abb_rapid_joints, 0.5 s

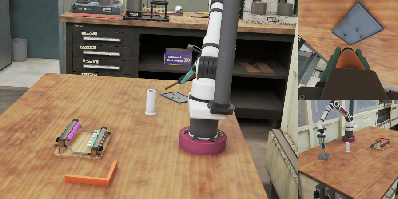R joints 99 45 95 52 45 32, 55 -524 101, 51 -38 -77, 32 91 -24, 32. Camera 150 1472 652, 3 -95 -31, -100 -5 5
MoveAbsJ [99.2,44.7,94.8,52.3,44.9,32.3], vmax, fine, tool0;
g_MoveTo 32.4;

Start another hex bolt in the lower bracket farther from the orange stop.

MoveAbsJ [99.7,44.6,96.3,55.3,44.7,31.2], vmax, fine, tool0;
g_MoveTo 0.0;
